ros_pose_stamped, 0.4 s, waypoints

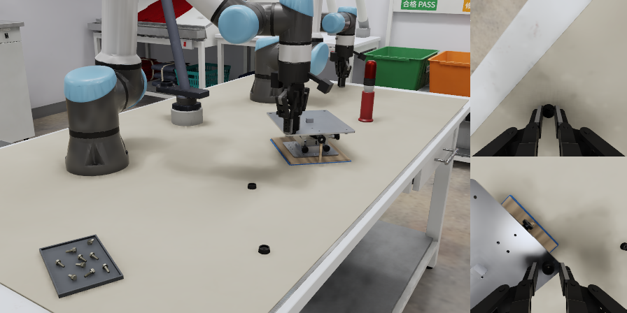R 439 -134 102, 1 -1 -100, 0 -100 1, 33. L 201 776 27, 0 -1 -100, 69 -73 0, 18. Camera 962 -1166 433, -52 78 -34, 83 56 0
right_pose: {position: {x: 0.4389, y: -0.1335, z: 0.1017}, orientation: {x: 1.000, y: 0.000, z: 0.004, w: 0.006}}
right_gripper: {position: 0.0326}
left_pose: {position: {x: 0.2014, y: 0.7761, z: 0.0273}, orientation: {x: 0.930, y: 0.369, z: -0.003, w: 0.003}}
left_gripper: {position: 0.0180}

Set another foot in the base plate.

right_pose: {position: {x: 0.4394, y: -0.1345, z: 0.1112}, orientation: {x: 1.000, y: 0.000, z: 0.003, w: 0.006}}
right_gripper: {position: 0.0325}
left_pose: {position: {x: 0.2026, y: 0.7743, z: 0.0353}, orientation: {x: 0.930, y: 0.369, z: -0.003, w: 0.003}}
left_gripper: {position: 0.0099}
